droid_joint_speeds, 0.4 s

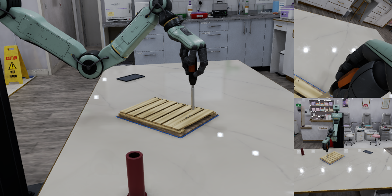R joints -8 47 86 -22 -102 28, 790 39 196, 1 2 -100, 86 -51 0, 19, tips 19 37 148, 30 74 149, 8 78 149, -13 51 67. Torso joints 510. Base. Camera 871 -999 445, -23 92 -32, 97 22 -5

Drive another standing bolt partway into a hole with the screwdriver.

[0.08, -0.09, 0.08, 0.04, 0.03, -0.05, 0.96, 0.000, 0.000, 0.000, 0.000, 0.000, 0.000, 0.000, 0.000, 0.000, 0.000, 0.000, 0.000, 0.000, 0.000, 0.000, 0.000]
